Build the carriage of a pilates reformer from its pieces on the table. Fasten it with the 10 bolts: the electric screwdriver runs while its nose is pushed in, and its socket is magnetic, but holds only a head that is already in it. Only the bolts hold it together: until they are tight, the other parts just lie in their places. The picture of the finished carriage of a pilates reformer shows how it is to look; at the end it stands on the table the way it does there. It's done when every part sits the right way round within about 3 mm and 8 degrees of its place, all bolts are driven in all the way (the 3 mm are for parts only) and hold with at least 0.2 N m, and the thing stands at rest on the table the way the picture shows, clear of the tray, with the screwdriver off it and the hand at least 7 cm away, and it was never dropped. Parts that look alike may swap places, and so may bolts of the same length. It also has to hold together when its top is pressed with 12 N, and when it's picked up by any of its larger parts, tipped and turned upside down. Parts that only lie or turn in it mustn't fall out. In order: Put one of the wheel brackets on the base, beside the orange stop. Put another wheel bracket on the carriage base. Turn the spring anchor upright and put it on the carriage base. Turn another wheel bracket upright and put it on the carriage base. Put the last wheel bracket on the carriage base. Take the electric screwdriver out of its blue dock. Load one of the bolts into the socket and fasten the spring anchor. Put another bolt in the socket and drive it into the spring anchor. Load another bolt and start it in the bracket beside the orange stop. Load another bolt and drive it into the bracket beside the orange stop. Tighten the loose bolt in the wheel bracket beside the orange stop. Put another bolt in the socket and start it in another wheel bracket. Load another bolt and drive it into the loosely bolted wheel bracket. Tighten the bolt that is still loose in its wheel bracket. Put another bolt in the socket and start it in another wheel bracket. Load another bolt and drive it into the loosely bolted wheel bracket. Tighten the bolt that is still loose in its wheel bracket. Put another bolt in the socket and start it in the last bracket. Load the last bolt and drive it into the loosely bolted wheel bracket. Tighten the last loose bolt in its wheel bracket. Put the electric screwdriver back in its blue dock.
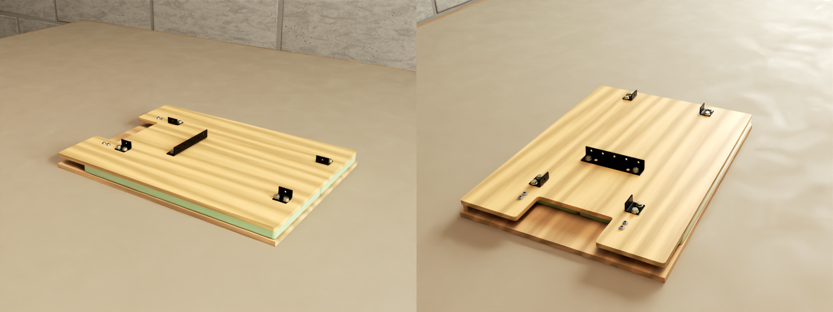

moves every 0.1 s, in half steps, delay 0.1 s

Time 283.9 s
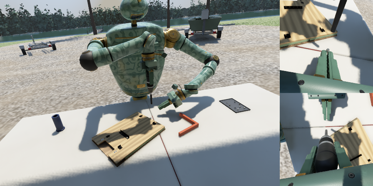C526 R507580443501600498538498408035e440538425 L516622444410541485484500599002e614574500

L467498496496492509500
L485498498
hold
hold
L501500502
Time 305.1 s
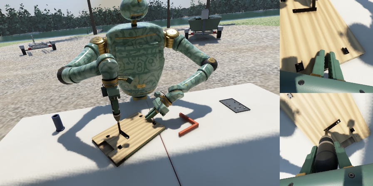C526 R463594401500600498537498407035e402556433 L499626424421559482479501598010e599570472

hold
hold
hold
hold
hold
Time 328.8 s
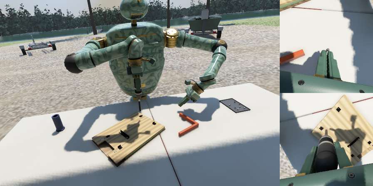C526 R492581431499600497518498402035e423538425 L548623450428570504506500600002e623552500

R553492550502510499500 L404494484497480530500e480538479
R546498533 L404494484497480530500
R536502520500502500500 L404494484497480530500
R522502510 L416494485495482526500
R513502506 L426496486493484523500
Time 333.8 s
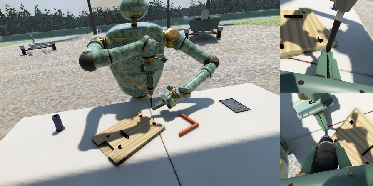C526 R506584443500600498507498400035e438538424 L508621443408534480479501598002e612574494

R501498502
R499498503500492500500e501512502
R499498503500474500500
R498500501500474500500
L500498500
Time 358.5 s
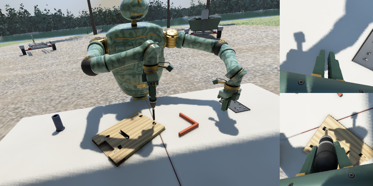C526 R508586414499600497509498400035e439544425 L610623430494599510592502540008e622550495

L565502566482530494500
L561502562485526495500
L553500557486524497500
L536498541490518499500
L524498528495510499500
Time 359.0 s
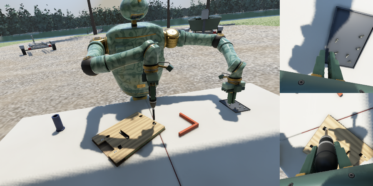C526 R508586414499600497509498400035e439544425 L627624447499600495599501515008e628542518

L513500513497504499500
hold
hold
L498498501
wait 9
L500500500
L498506501
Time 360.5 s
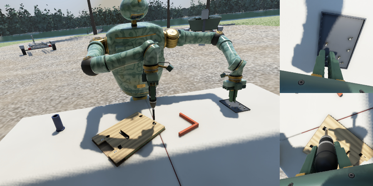C526 R508586414499600497509498400035e439544425 L630624450499600493599501510008e629540522

L498512501
L498518501
L497524499500502500500
L497526499
L498522501
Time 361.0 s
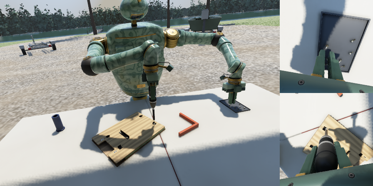C526 R508586414499600497509498400035e439544425 L630628450499600493600501510008e628542521

L498516501
L498510501
L498506501
L498504501
hold
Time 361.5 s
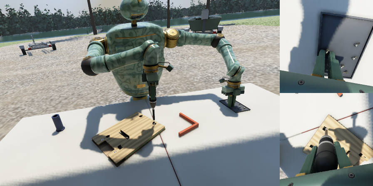C526 R508586414499600497509498400035e439544425 L630632450499600493600501510008e628543519

hold
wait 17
L498500501500500500497
hold
hold
L500500500500500500504
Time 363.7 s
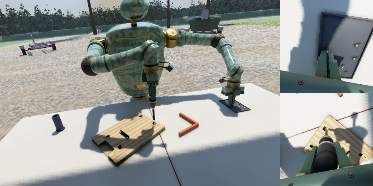C526 R508586414499600497509498400035e439544425 L630632450499600493600501510003e628543519

L500500500500500500497
hold
hold
L500500500500500500508
hold
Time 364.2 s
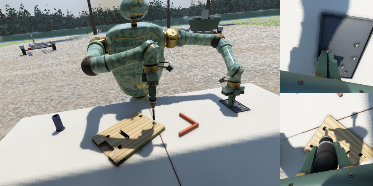C526 R508586414499600497509498400035e439544425 L630632450499600493600501510002e628543519

hold
hold
hold
hold
hold
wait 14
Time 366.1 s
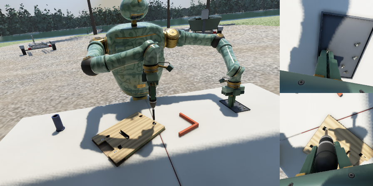C526 R508586414499600497509498400035e439544425 L630632450499600493600501510003e628544519

hold
hold
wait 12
L501500502500500500490
L499498503
L499492503
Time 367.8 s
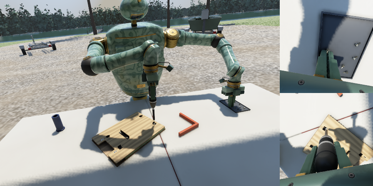C526 R508586414499600497509498400035e439544425 L630632450499600493600501510002e628544519

L496480500500498500500
L490470499503496501500
L474470499507490500500
L453476500514482503500
L431484502520474506500
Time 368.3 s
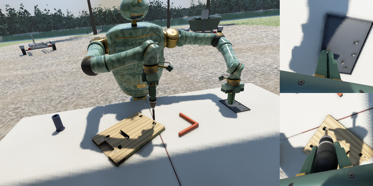C526 R508586414499600497509497400035e439544425 L627627450499600496599501513002e628542520

L413490503527466507500e494516452
L402496503530462510500
L398496501529460513500
L395498500531458516500
L398498501529458517500
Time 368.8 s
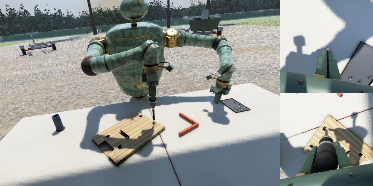C526 R508586414499600497509498400035e439544425 L604625451489598517590502544002e626547508

L395498500526458519500
R499496503 L394500499523460523500
R499494510500498500500 L391500498523460526500
R496490521500496500500 L392496495520458525500
R492484540500490500500 L394494494518458526500
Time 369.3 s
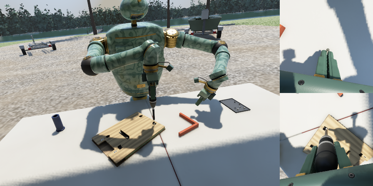C526 R508586415499600497510498401035e439544425 L575625451462587532566502575002e622553496

R487480559500484500500 L394494491518458529500
R484478575500480500500 L395494489514458531500
R483476588500478500500e487484498 L395496489510458532500
R486478585500480500500 L394496487507458531500
R493482574503482501500 L393494485505456532500
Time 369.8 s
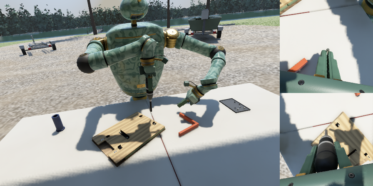C526 R504582431500600497525497403035e435540424 L546623448431568523533501594002e618560493

R504490553503486501500 L393494485504456533500
R515496533500492500500 L398492487500458535500e485542514
R519500519 L406492487498460532500
R514500508 L420494488498462527500
R507500503 L438496491496472521500
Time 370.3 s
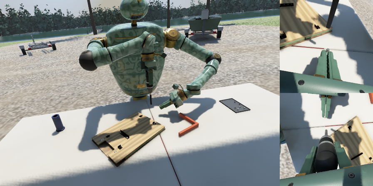C526 R506580443500600497534497406035e439538424 L518622445410544495495500600002e614571496

L459498494495480515500
L477498497497488507500
hold
hold
hold
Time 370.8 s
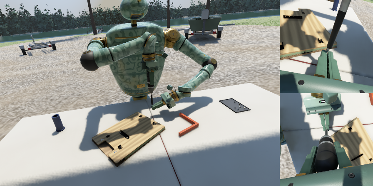C526 R507580444500600497534497406035e440538425 L508621443408533480479500598002e611577498

hold
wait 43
R498502501
R497506499
R495508499500502500500
R495506499
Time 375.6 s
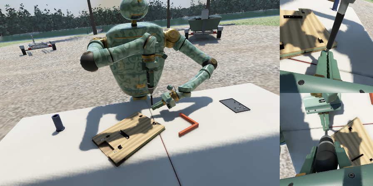C526 R507582443500600497534497406035e440539425 L508621443408533480479501598002e611577498

R497502502500502500500
R499500503
R501502502500502500500
hold
hold
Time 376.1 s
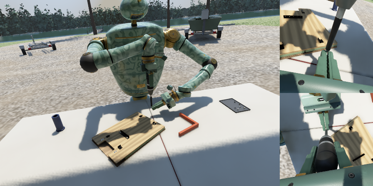C526 R506583443500600497532497405035e439540425 L508621443408533480479501598002e611577498

R498498501
hold
R500498500
R503496501
hold
R502498503
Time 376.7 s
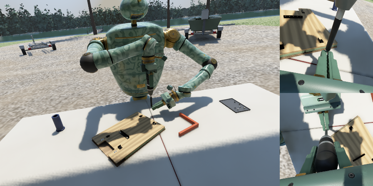C526 R506583443500600497532497405035e439540425 L508621443408533480479501598002e611577498

R499498503500506500500
R498498504500514500500e497500499
R497498502500512500500
R497498499
R499498498500492500500
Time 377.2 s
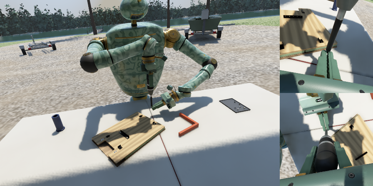C526 R506584444500600497526497403035e439540425 L508621443408533480479501598002e611577498

R500498500500474500500
R501498502500474500500
hold
R500500500499502498500
R500500500499512498500
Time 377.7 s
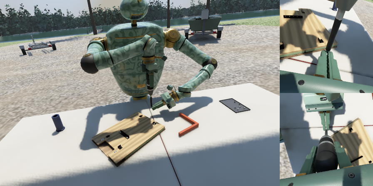C526 R506584443500600497539498408035e439541425 L508621443408533480479501598002e611577498

R500498500500514500500
hold
hold
R499498503499500498500
hold
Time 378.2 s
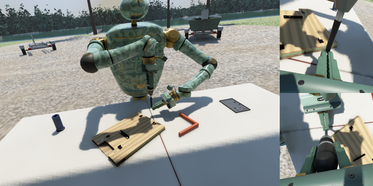C526 R506584443500600498532498405035e439541425 L508621443408533480479501598002e611577498

hold
hold
hold
R500496500
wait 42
L500498500500500500514
L498500501500500500508
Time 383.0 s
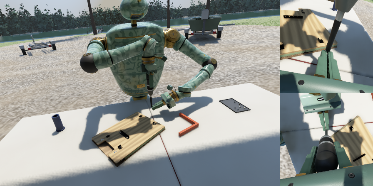C526 R506584443500600497532498405035e439541425 L508621443408533480479501598002e611577498

hold
hold
R499494503 L500502500
R500490500
R501486497
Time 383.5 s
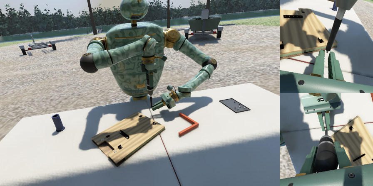C526 R506583443500600497532497405035e439540425 L508621443408533480479500598010e610578498

R501488486 L504500495500502500500
R503492470 L510500489499504498500
R506498452e498514501 L522500478500506496500
R509506434 L537500464500510493500
R510512424 L544500453501514490500
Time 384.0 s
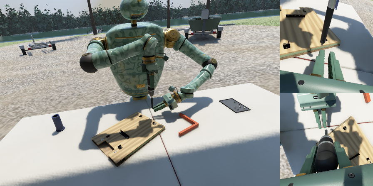C526 R507582435500600498532498405035e439540425 L511622439408535483482501598010e610577497

R508514420 L546502442502518487500
R506514433 L538500435501520486500
R505514446e510526505 L527498428501522483500
R504512467 L505496427501522483500
R503510486 L484496428500522484500
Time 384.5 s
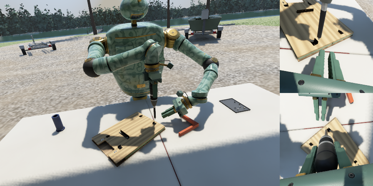C526 R509587417500600498532498405035e440547426 L521622422412547500501501600010e606573483

R502504496 L466496432497520483500
L450496441498520485500
L445502451499516487500
L452510459497512488500
L464516471498508492500
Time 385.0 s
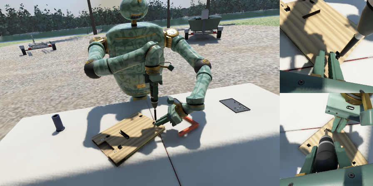C526 R510588415500600497532497405035e441548426 L510622405419557515519501598010e585569461

L476520484497504495500
L489520493498502497500e470514497
L496516498
L498510501
L500508500
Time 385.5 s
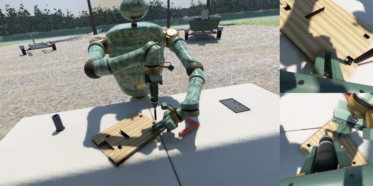C526 R510588416500600497532497405035e441548426 L506626402422560518523501597010e572570456

hold
hold
hold
hold
hold
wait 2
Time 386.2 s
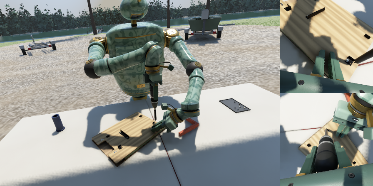C526 R510588416500600497532497405035e441549426 L506626402421559517523501597010e572570456

hold
hold
hold
hold
hold
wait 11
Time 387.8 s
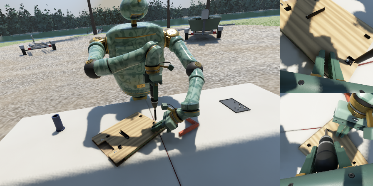C526 R510588416500600497532497405035e441548426 L506626402421559517523501597010e572570456

hold
hold
R500500500
R500504500
R500506500
R498508501
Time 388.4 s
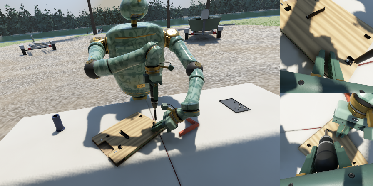C526 R510589416500600497532497405035e441549426 L506626402421559517523501597010e572570456

R497510499
R497508499
R500504500
R500502500
R500502500
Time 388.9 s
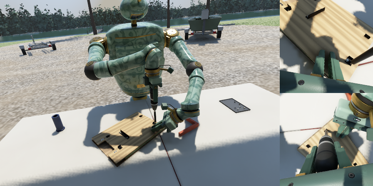C526 R509591416500600497532497405035e441551427 L506626402421559517523501597010e572570456

R500502500
hold
R501500502
R500500500
hold
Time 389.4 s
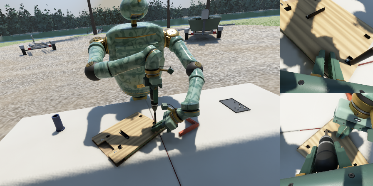C526 R509592416500600497532497405035e441552427 L506626402421559517523501597010e572570456

R502498499
hold
hold
R500498500
hold
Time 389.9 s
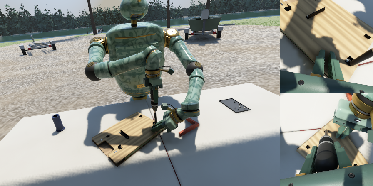C526 R510593415500600497532497405035e441552427 L506626402421559517523501597010e572570456

hold
R498498501
hold
hold
R500498500
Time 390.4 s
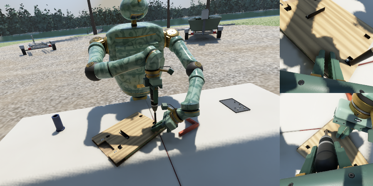C526 R509593415500600497532497405035e441552427 L506626402421559517523501597010e572570456

hold
hold
hold
hold
hold
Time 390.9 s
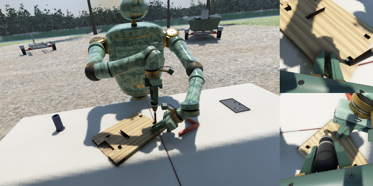C526 R509593415500600497532497405035e441552427 L506626402421559517523501597010e572570456

hold
hold
hold
hold
hold
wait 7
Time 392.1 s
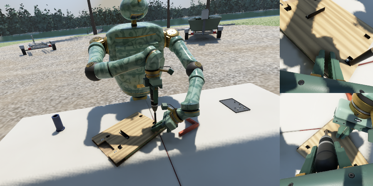C526 R509593415500600497532497405035e441552427 L506626402421559517523501597010e572570456

hold
R500500500
R500502500
R501504502
R500504500
R500506500
R500508500
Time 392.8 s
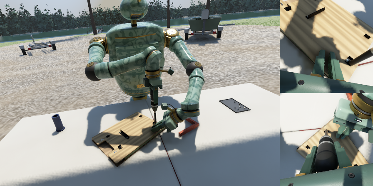C526 R509593415500600497532497405035e441552427 L506626402422560517523501597010e572570456

hold
hold
R500506500
hold
hold
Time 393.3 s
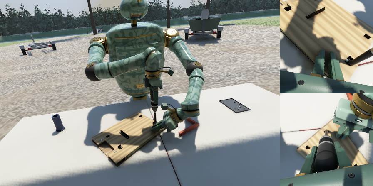C526 R509594416500600497532497405035e441553427 L506626402422560517523501597010e572570456

R500506500
hold
hold
hold
hold
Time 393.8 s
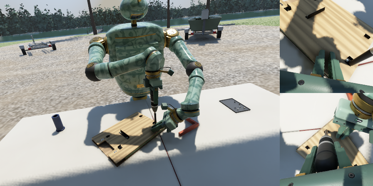C526 R509594416500600497532497405035e441553427 L506626402422560517523501597010e572570456

R498506501
hold
R500504500
hold
hold
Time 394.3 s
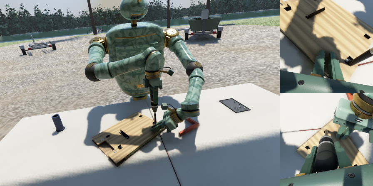C526 R509594416500600497532497405035e441553427 L506626402422560517523501597010e572570456

hold
hold
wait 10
R501506502
hold
R501508502
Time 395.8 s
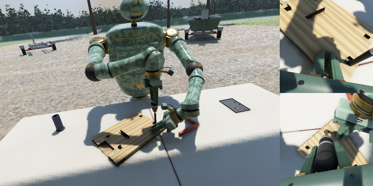C526 R509594416500600497532497405035e441553427 L506626402422560517523501597010e572570456

hold
R500508500
R498508501
hold
R498508501
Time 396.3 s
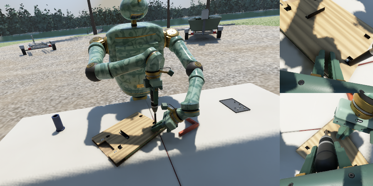C526 R509594416500600497532497405035e441553427 L506626402422560517523501597010e572570456

R500510500
hold
hold
hold
hold
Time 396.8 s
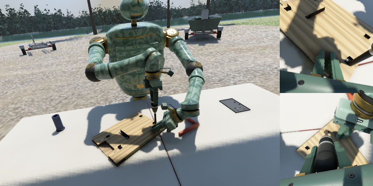C526 R509595416500600497532497405035e441553427 L506626402422560517523501597010e572570456

hold
hold
hold
hold
hold
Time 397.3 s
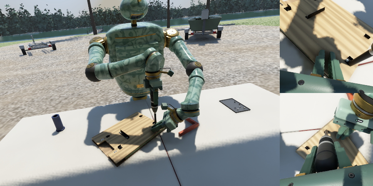C526 R509595416500600497532497405035e441553427 L506626402422560517523501597010e572570456

hold
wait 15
R501504502
R501498502
R500492500
R498484501
